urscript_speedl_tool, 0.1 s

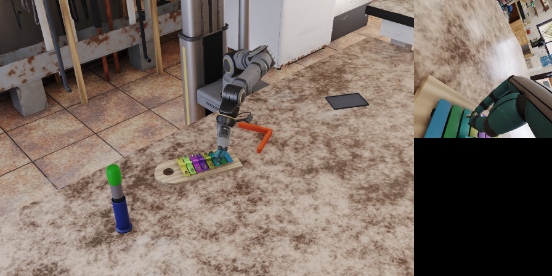R 8 926 1187, -30 95 3, -11 -1 -99, 0, tips 14 29 104, 13 47 105, 6 36 60. Base. Camera 967, -2 58 82, 100 3 0

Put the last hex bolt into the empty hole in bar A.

speedl(in_tool([0.005, 0.001, 0.010, -0.08, 0.17, 0.03]), a=5)
rq_move(255)
set_thumb([0.000, 0.000, 0.000])
set_index([0.000, 0.000, 0.000])
set_middle([0.000, 0.000, 0.000])
set_base([0.000, 0.000, 0.00])
